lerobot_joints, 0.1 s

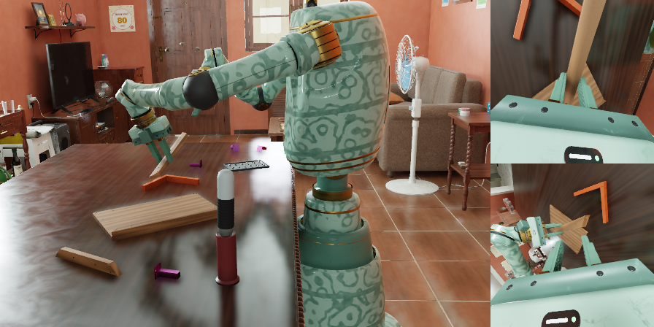R joints 41 32 -31 126 92 -99 -66, 451 -74 240, 29 64 -71, -31 -64 -70, 35. L joints 78 25 -80 70 131 -113 -19, 504 132 123, -34 -17 -93, -93 20 30, 23. Torso joints 322. Base. Camera 157 1545 483, 7 -96 -26, -100 -7 -3
{"right_j1.pos": 40.7, "right_j2.pos": 32.0, "right_j3.pos": -31.5, "right_j4.pos": 125.8, "right_j5.pos": 92.2, "right_j6.pos": -99.4, "right_j7.pos": -65.6, "right_grip.pos": 32, "left_j1.pos": 78.0, "left_j2.pos": 24.8, "left_j3.pos": -79.7, "left_j4.pos": 69.6, "left_j5.pos": 130.8, "left_j6.pos": -113.5, "left_j7.pos": -18.9, "left_grip.pos": 21, "t1.pos": 322.5, "forward.pos": 0.0, "left.pos": 0.0, "turn_left.pos": 0.0}

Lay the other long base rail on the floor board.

{"right_j1.pos": 40.7, "right_j2.pos": 32.0, "right_j3.pos": -31.4, "right_j4.pos": 125.8, "right_j5.pos": 92.2, "right_j6.pos": -99.3, "right_j7.pos": -65.6, "right_grip.pos": 32, "left_j1.pos": 76.9, "left_j2.pos": 22.9, "left_j3.pos": -77.2, "left_j4.pos": 64.9, "left_j5.pos": 122.4, "left_j6.pos": -114.4, "left_j7.pos": -34.8, "left_grip.pos": 1, "t1.pos": 322.5, "forward.pos": 0.0, "left.pos": 0.0, "turn_left.pos": 0.0}
